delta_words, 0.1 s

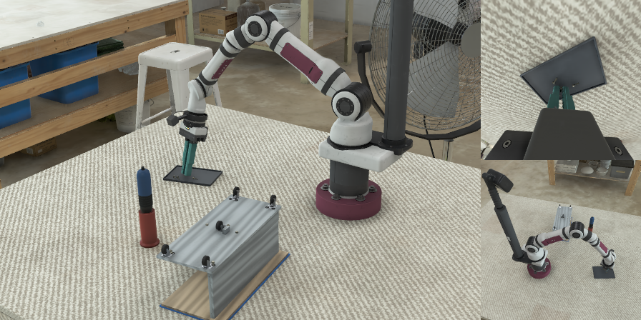R -183 864 1866, -21 97 -15, 60 0 -80, 6. Camera 887, -1 41 91, 100 3 0

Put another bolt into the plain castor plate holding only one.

R right 10 up 6 ccw 4 close 2
